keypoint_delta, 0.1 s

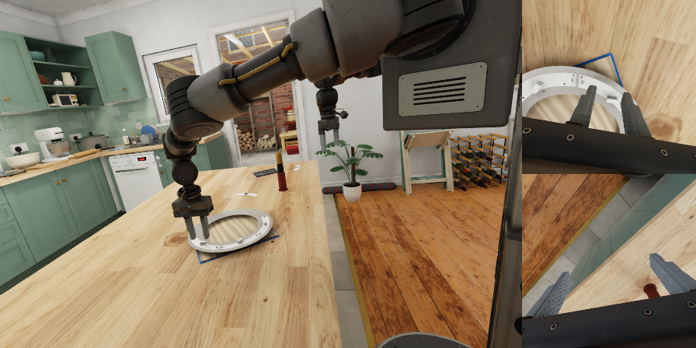R 281 236 1124, 0 100 0, -67 0 -75, 110. L -248 367 700, 0 100 0, -98 0 18, 36. Base. Camera 440, -4 28 96, 99 15 0

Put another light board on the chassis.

R500499499500501500500501500 L515500450500501503498501498 B500500500
